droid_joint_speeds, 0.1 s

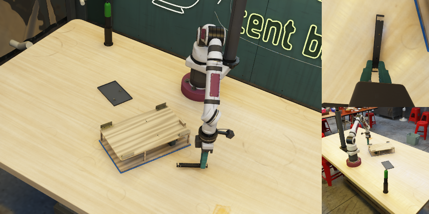R joints -29 52 84 -13 51 73, 413 229 28, 0 0 -100, -85 -53 0, 13. Camera 1498 624 1301, -66 -36 -66, -52 85 5

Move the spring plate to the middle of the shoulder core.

[-0.14, -0.47, 0.41, -0.35, 0.20, -0.20, 1.00]
